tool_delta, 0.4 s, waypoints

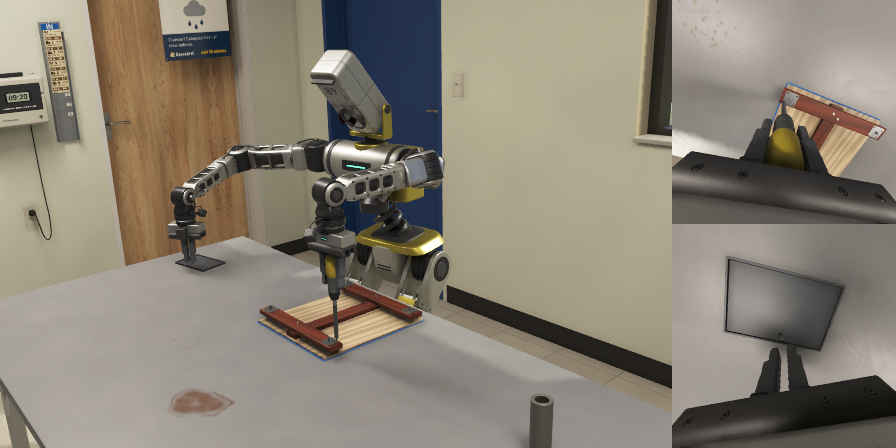R -516 732 2145, 0 100 0, 97 0 -26, 11. L -35 580 1495, 0 100 -1, -72 0 70, 34. Base. Camera 1529, -1 29 96, 100 5 0

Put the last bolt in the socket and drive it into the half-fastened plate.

R500500500 L500500507499500500466 B500500500
